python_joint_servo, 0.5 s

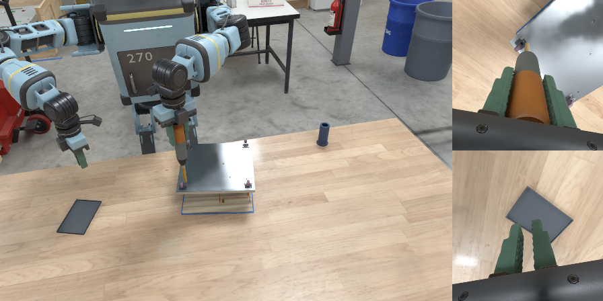R joints 122 44 -125 100 -81 65 -71, 483 -268 193, 0 0 -100, 86 51 0, 12. L joints 115 8 -100 58 -76 88 -105, 580 51 304, -1 -1 -100, -43 90 0, 34. Torso joints 485. Base. Camera 1445 56 927, -77 12 -62, 18 98 -4
right.servo_j([2.129, 0.775, -2.181, 1.749, -1.418, 1.141, -1.234])
right.gripper.move(0.012)
left.servo_j([2.005, 0.135, -1.745, 1.018, -1.335, 1.535, -1.831])
left.gripper.move(0.034)
torso.move(0.485)
base.move(0.000, 0.000, 0.000)

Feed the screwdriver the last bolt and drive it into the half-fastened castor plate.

right.servo_j([2.127, 0.774, -2.181, 1.748, -1.417, 1.140, -1.235])
left.servo_j([2.000, 0.131, -1.746, 1.010, -1.338, 1.532, -1.835])
left.gripper.move(0.001)
